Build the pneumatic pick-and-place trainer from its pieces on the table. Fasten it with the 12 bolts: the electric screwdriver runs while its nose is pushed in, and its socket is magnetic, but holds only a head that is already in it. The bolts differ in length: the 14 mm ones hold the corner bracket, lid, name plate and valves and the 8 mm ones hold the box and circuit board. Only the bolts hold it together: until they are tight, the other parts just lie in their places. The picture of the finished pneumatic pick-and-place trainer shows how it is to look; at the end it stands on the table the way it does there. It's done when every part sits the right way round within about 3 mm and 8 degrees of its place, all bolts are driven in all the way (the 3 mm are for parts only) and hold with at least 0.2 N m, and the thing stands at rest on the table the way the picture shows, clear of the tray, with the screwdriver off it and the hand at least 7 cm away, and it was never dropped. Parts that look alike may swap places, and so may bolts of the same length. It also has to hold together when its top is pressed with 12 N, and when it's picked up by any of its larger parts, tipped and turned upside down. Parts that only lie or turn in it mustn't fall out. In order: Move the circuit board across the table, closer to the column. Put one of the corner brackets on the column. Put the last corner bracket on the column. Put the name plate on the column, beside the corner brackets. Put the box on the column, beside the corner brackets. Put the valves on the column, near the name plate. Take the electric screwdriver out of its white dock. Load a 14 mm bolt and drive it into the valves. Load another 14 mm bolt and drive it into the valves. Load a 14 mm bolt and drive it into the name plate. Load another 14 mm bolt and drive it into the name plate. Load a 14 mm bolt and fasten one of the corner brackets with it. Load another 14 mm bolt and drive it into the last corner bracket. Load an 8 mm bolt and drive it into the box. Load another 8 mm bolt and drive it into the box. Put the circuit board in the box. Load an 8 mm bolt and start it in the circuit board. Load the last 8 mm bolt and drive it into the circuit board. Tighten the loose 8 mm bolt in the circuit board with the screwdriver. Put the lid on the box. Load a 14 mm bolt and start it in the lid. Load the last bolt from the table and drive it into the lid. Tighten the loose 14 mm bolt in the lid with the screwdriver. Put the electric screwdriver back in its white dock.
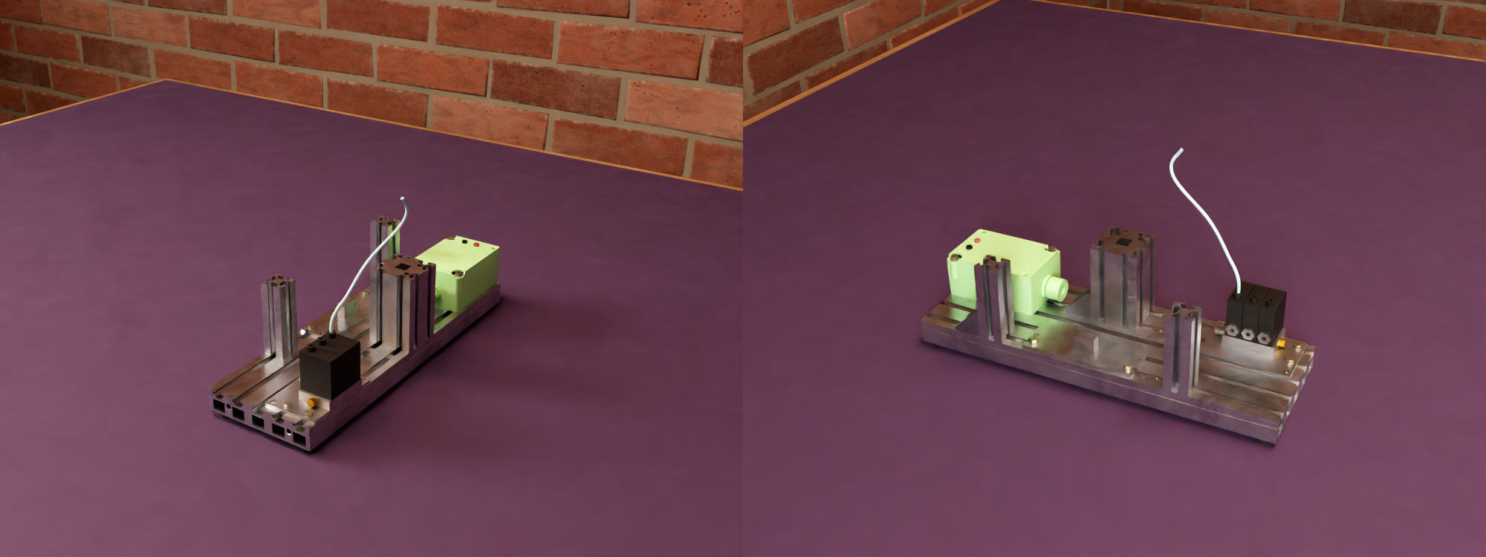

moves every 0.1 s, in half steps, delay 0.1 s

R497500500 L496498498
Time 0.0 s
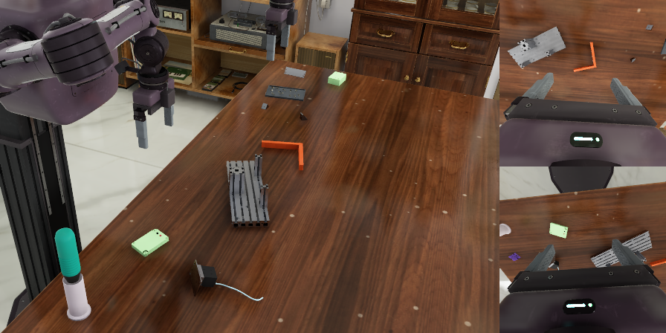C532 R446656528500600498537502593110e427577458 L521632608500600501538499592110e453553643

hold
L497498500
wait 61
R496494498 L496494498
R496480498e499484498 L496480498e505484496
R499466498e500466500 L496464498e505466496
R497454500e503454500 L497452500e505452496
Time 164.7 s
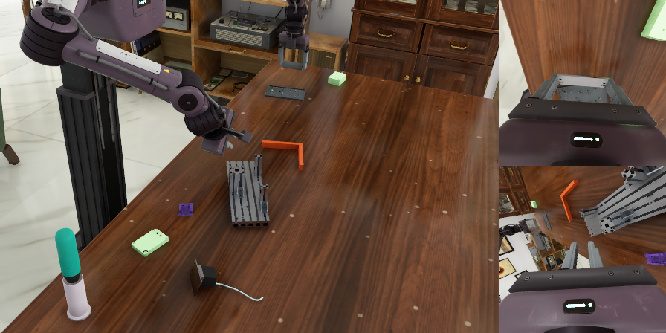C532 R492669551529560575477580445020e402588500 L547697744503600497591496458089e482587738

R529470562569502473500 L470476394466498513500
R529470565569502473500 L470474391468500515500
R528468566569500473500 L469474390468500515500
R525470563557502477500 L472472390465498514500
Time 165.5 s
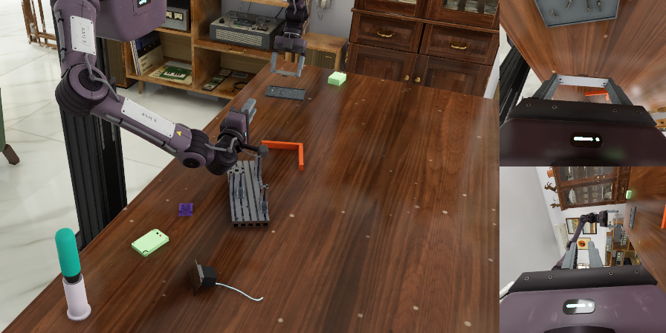C532 R505657578535474590508597524020e409622514 L535686697484585450592495462089e481586739

R500498503502500499500 L471470393468500515500
L471470396468498515500e511506491
L471470396468498512500
L472468397468500512500
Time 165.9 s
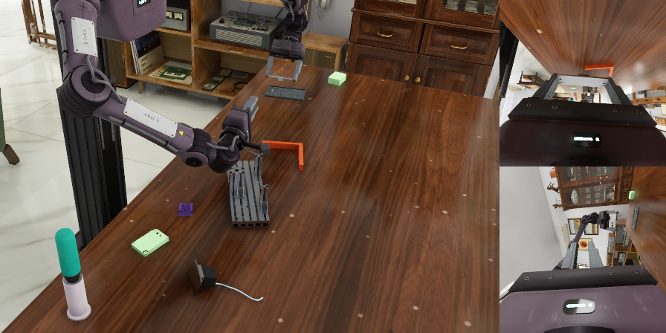C532 R506656580535473590509596525020e410623515 L529679673476568431593495463089e482587738

L471468398468500515500
L474466399468500515500
L474466399468500512500
L475466400468498512500
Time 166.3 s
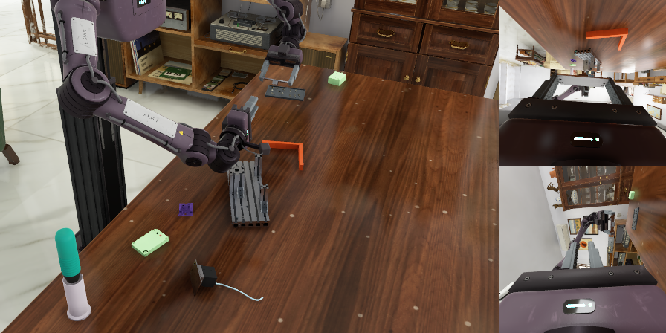C532 R506656580535473590509596525020e410623515 L524672651470547417593496464089e484592736

L478466400466498513500
L479466402468500515500
L478468403469500513500
L478470403468498512500e511554461
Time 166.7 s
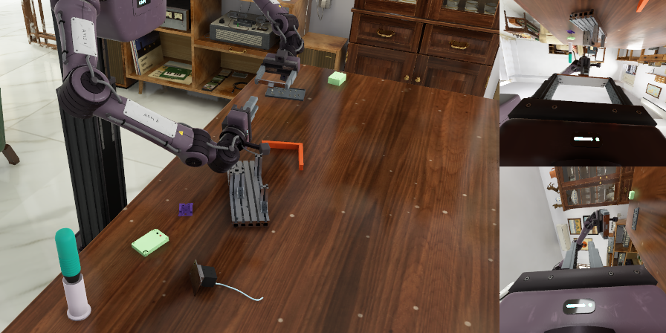C532 R506656580535473590509596525020e410623515 L519665629466522409594497465089e486600731

L476470405466498513500
L475468406468500515500
L476468407469500513500
L480470415474500512500
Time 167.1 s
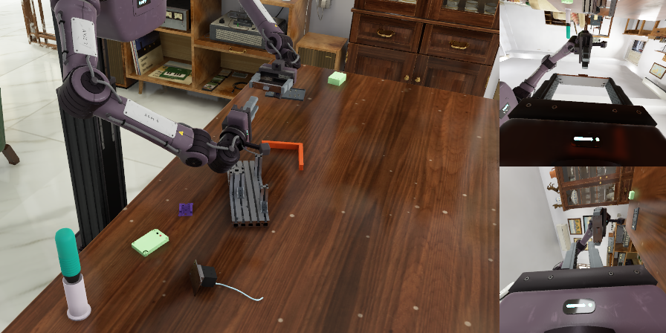C532 R506656580535473590509596525020e410623515 L514658607465495406594498465089e488613721

L481474429477500510500
L485480449484498506500
L490488469490498503500
R497498503 L494492487494500502500
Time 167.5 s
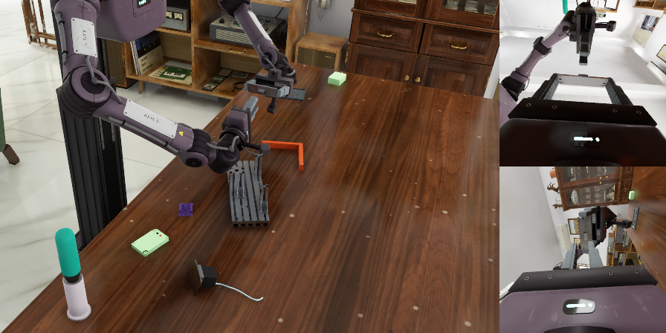C532 R506656580535473590509596525020e410623515 L510652591466476409594499465089e487624711

hold
hold
hold
hold
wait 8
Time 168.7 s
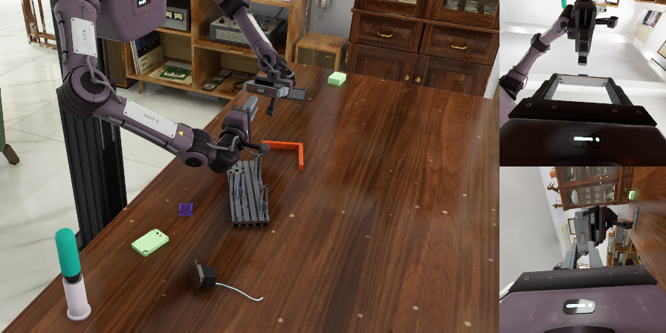C532 R506656580535473590509596525020e410623515 L510652590466474410594499465089e487626709

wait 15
R501496507
R503494516
R508490530497500500500
R513486539
R513486534499500498500
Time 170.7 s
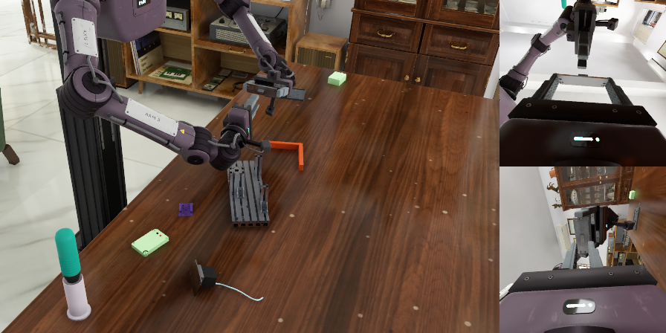C532 R507655583535474590509597525020e411623515 L510652589466474409594499465089e487626709

R508490525
R507494518
R505496515
R502496511
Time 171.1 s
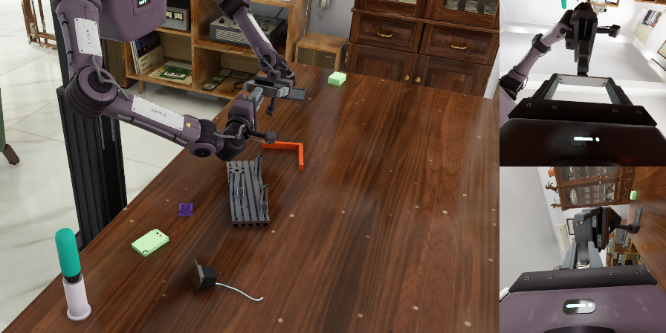C532 R510653589535474590510597524020e413623516 L510652590466474410594499465089e487626709

R501496510
hold
hold
R497498500500500500480
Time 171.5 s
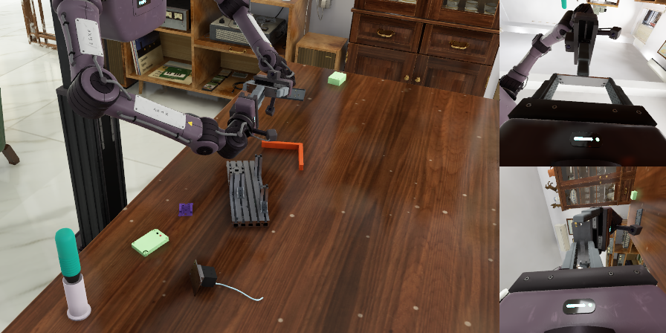C532 R511653591535474590510597524020e414623517 L510652590466474410594499465089e487626709

hold
hold
hold
hold
hold
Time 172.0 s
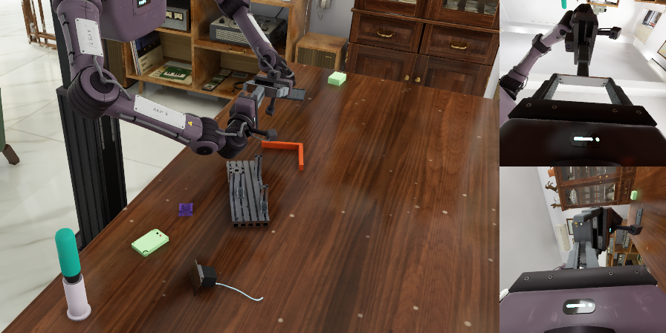C532 R510653591535474590510597524008e414623516 L510652590466474410594499465089e487626709

R498498501
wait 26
L496500501500500500514
L496500501500500500513
hold
L497498500
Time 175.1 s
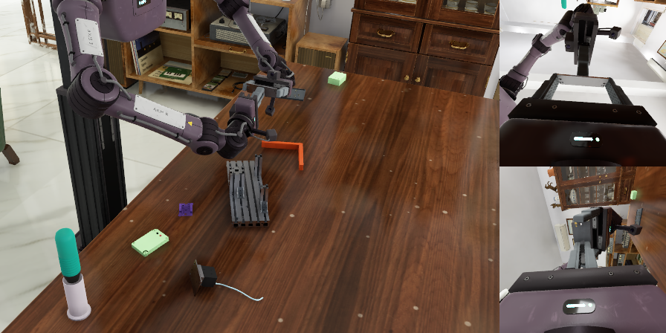C532 R510653591535474590509597524007e414623516 L510652590467474409594499466089e487626709

hold
L498498501
L500498503
L503502513
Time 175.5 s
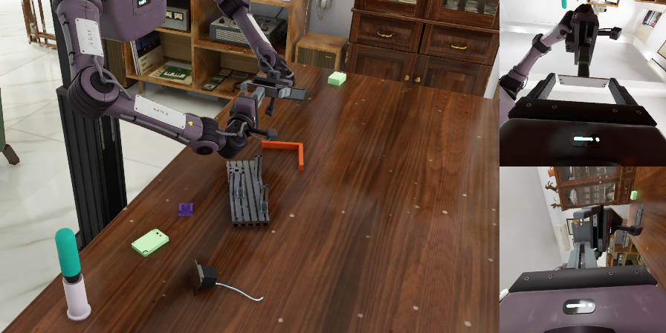C532 R511653591535474590510597524007e414623517 L510652590467474410594500465102e487626709

L509506526502500499500
L516512549503500495500
L524518571507498486500
L530524575516498470500
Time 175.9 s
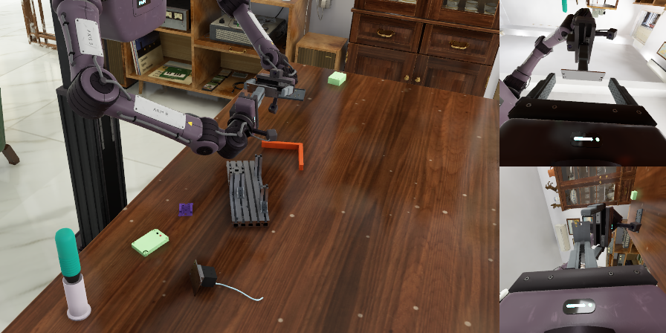C532 R511653591535474590510597524007e414623517 L513654598466477409594497466102e487624712

R498500501498500501500 L531526570525498452500
R499504496494500505500 L532524559530498443500
R498510489488498513500 L530524551532500439500
R497522481481498527500 L529522546533506437500
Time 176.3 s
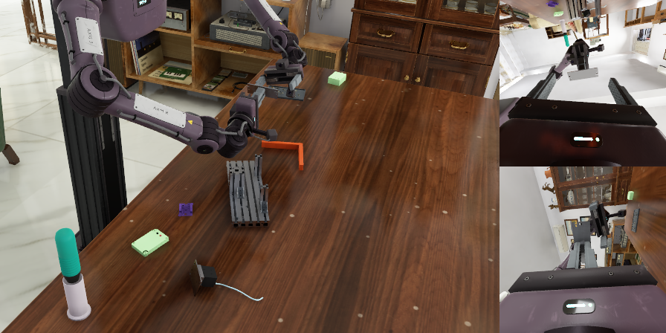C532 R511654591536478591506598521007e414622516 L520660612465508407589470464102e491609721

R499534474470498539500 L530522548534512439500
R498542467464500547500 L530520548536516440500
R499546462461502552500e518434472 L529520549536520443500e519432494
R497548460459506554500 L530518551535524446500
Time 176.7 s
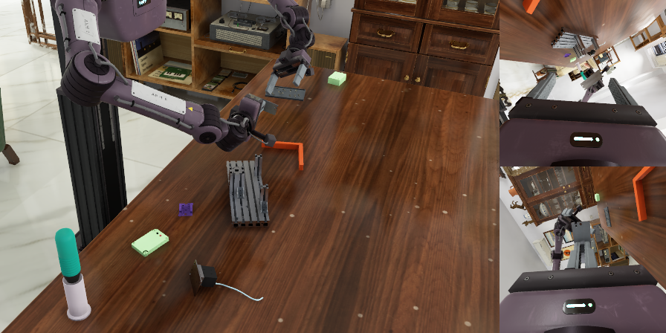C532 R511662584537511592475597499007e414612510 L527665623470547417564445446102e494592724

R497548460458510552500 L533516551537528447500
R497548460456514551500 L531516552538532449500
R499546459456516551500 L533518554541536452500
R499544459457520548500 L533516554542538456500
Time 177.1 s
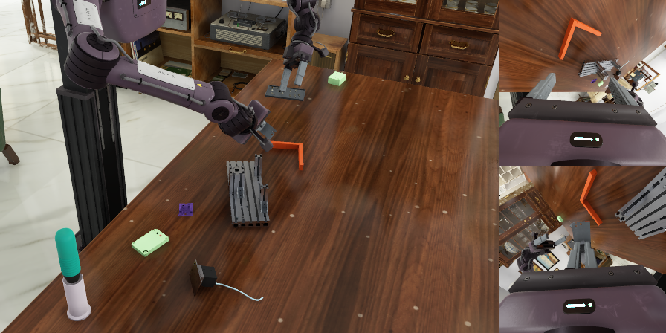C532 R511673575532553578438575475007e419601506 L535670635478578441526446420102e497580722

R499544456454524545500 L534514555541540459500e521468461
R498544454454526542500 L533512556543542464500e522482458
R497540453454528539500 L530512553542542469500
R495542454452532536500 L528510545540538476500e522492452
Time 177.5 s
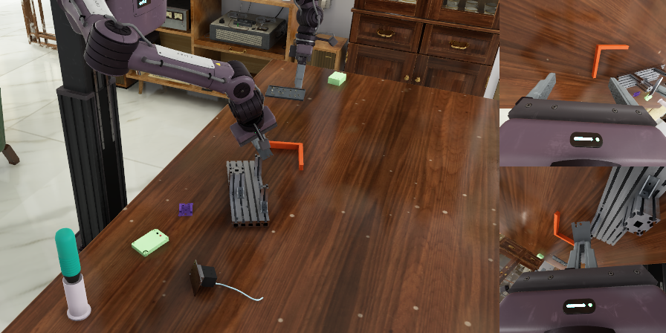C532 R510683564521584550413539470007e428594509 L543673648491596474486473405102e501572715

R495542454451534532500 L524508537534532481500e519504457
R496544456451532529500 L514506525525522489500
R499548462454530523500 L506502513513514494500
R498556476469520516500 L502500506506506498500
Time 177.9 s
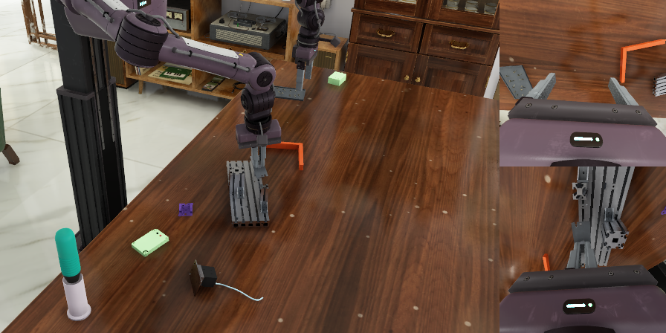C532 R510693554506599512402508484007e442593517 L548675655500600497463497407102e504571708

R495560488485510507500
R495546497494504502500
R496526498
R497512500
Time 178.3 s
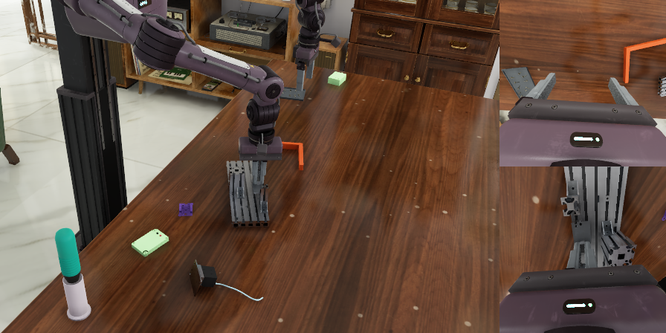C532 R509704551501600500400501491007e449598526 L548675656500600498462499407102e505571707

hold
hold
hold
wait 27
R497504497
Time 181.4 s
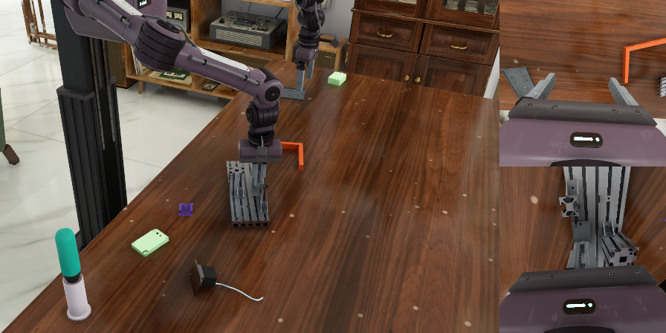C532 R509705551501600500400501491007e449599526 L548675656500600498462499407102e505571707

R497508497
R496510498
R496508498500500497500
R496506498
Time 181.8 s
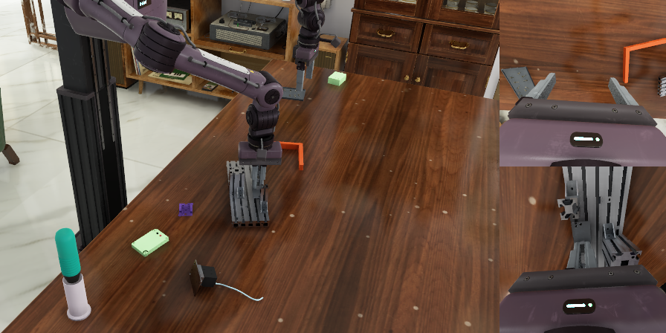C532 R509707550501600500400501491007e449600527 L548676656500600498462499407102e505571707

R496504498
hold
R497502500e509496511
hold
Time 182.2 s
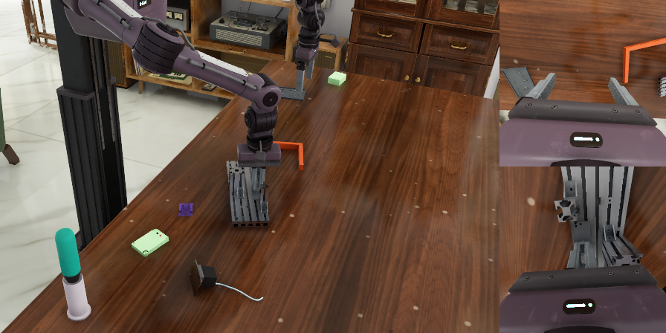C532 R509708550502600500400502491007e449600526 L548675656500600498462499407102e505571707

R497502500
hold
R497502500
hold
hold
L497498500
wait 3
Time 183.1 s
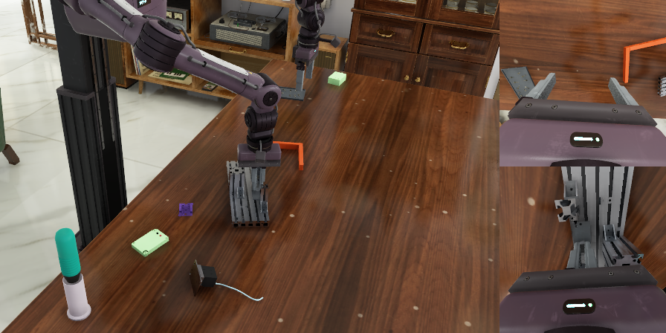C532 R509708550502600500400502491007e450599527 L548675656500600498462499407102e505570706

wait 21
R498502501
hold
R498502504
R497500503
hold
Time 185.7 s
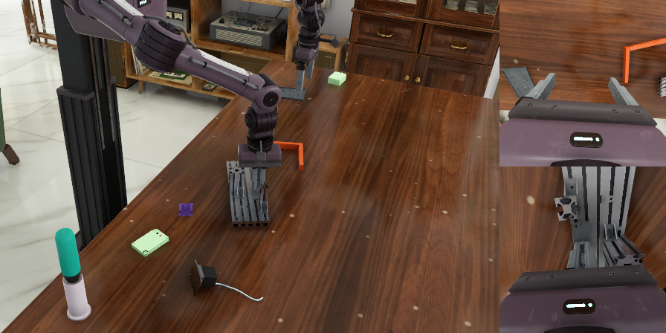C532 R509708551502600500400502491007e450600527 L548676656500600498462499407102e505570707

R498496501
hold
R497498503
R497498503500500500500
R498498504
hold
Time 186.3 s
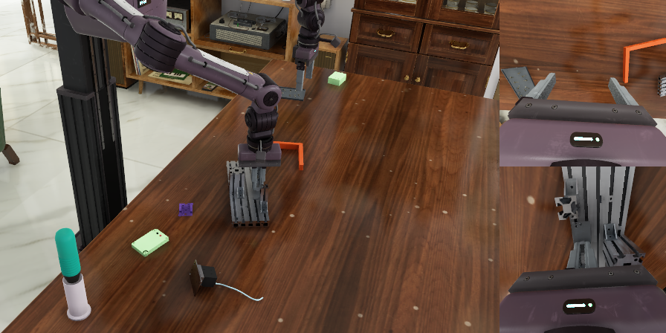C532 R509708551502600500400502491007e450600527 L548675656500600498462499407102e505570707

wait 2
R497500500
hold
R497500500
R497500500
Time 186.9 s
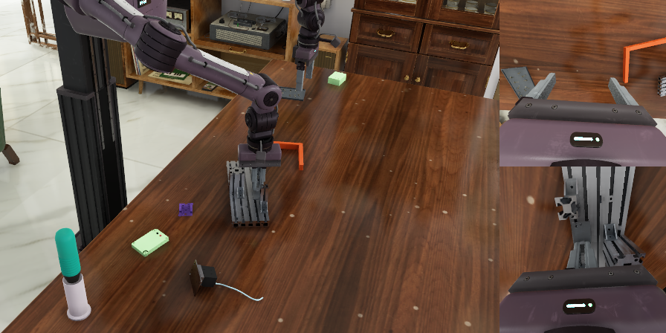C532 R509708551502600500400502491007e450600527 L548675656500600498462499407102e505570707

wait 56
R497500500500500500515
R497500500500500500509
hold
hold
hold
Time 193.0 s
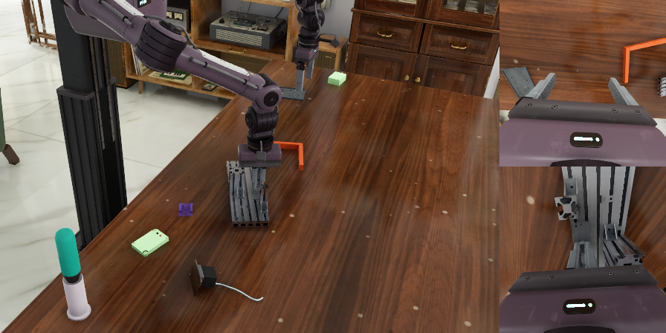C532 R509709551502600500400502491008e450600528 L548676656500600498462499407102e505570707

hold
R499494498 L497500503502498499463
R499484498 L500504513502492499500
R496468498 L505510530500482500500
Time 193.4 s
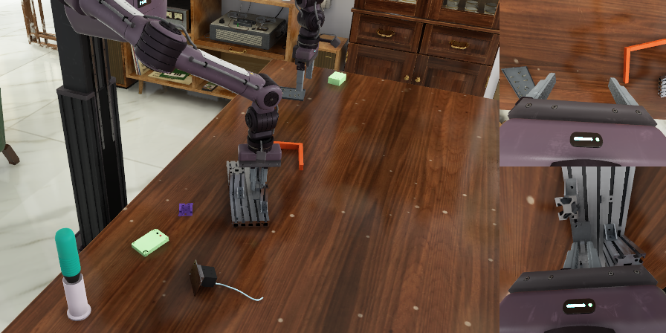C532 R509708551502600500400502491016e450600528 L548676657501600499463499407102e505570707

R492446497500496500500 L514518556500464500500
R484430490500488500500 L521526577500450500500
R473420481500476500500 L521534590500444500500
R462422472500466500500 L523534594502442499500
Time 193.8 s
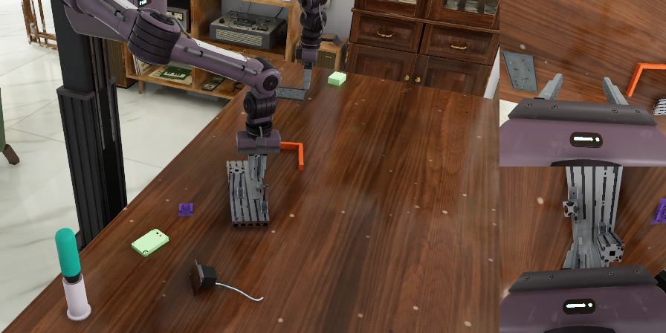C532 R507696549502600500401502485016e447594523 L552681670500600499493499400069e503574712

R455440460500456500500 L521532592502440499500
R446460449501448502500 L520532591502440499500
R436476441501440502500 L521532592502440499500
R432484439500436500500 L523530594500440500500
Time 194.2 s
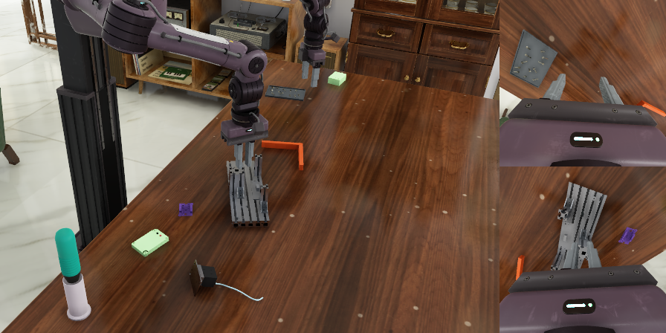C532 R497684540502600501413502451016e437584512 L558689691501600500538500408065e500580718

R432482439500434500500e439470468 L521530592500440500500
R435476443498438501500 L519530589502442499500
R444474453498448501500 L518526577500450497500
R454478465500458500500 L515522564502460499500
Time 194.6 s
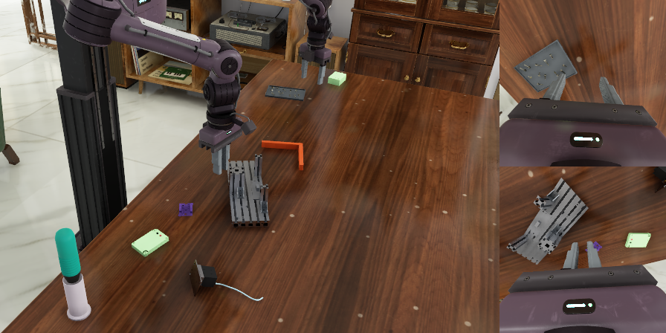C532 R483679527501600501446501416016e422578504 L563696711500600500575500434065e499586719

R471484475501472502500 L510514542502472499500
R483488483501484502500 L503506521502484499500
R493494492500492500500 L499502508
hold
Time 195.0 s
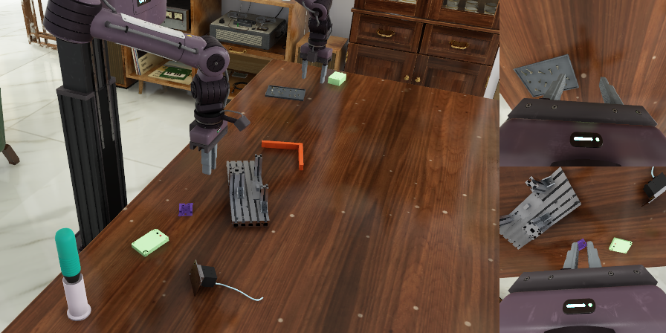C532 R478676522500600501463502407016e413576502 L565699720501600501586500449065e500591717

L496498501500500500500
R497498500
hold
hold
hold
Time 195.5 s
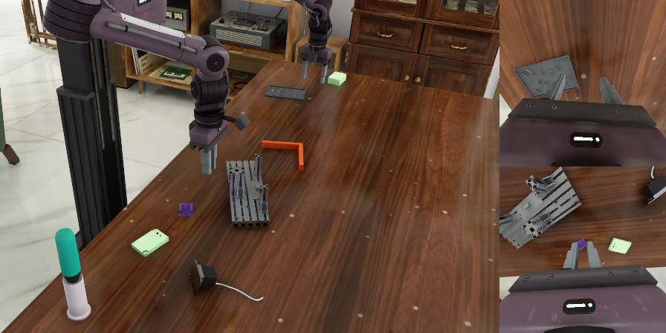C532 R478676522500600501463501407016e413576502 L565700720501600501586500449065e500591716

hold
B500501500
B502508500
B506520500
B510532500
B513542500
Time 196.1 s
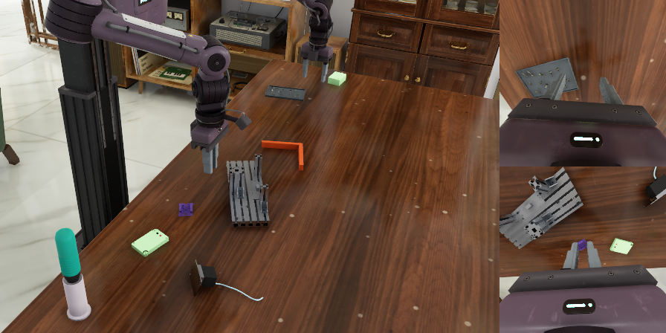C532 R479676524501600502463502407016e416576505 L567698722501600501586500449065e502591719

B515549500
B516553500
B516554500
B516551500
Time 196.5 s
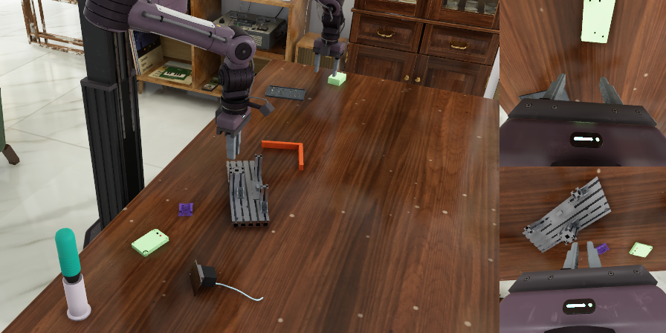C532 R494676543500600501463501407016e429576522 L581700740501600501586500449065e516591736

B514546500
B512539500
B509529500
B505517500
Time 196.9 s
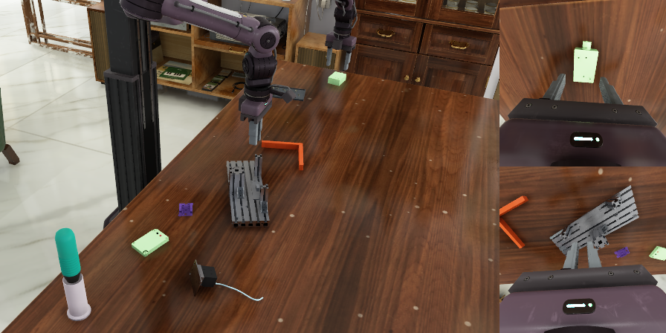C532 R508676560500600501463501407016e442576539 L595700758500600500586500449065e529591754

L493492495
hold
hold
hold
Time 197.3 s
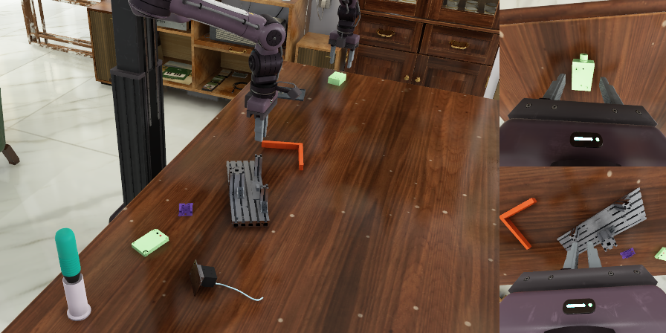C532 R510676563500600501463501407016e445576543 L597699761501600501586500449065e532590758

hold
hold
hold
hold
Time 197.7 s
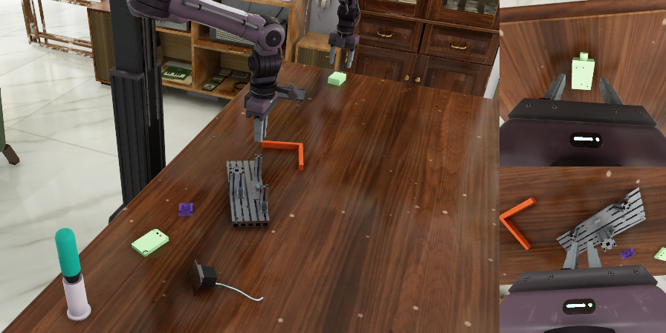C532 R510676563500600501463501407016e445576543 L597700761501600501586500449065e532591757

hold
hold
hold
hold
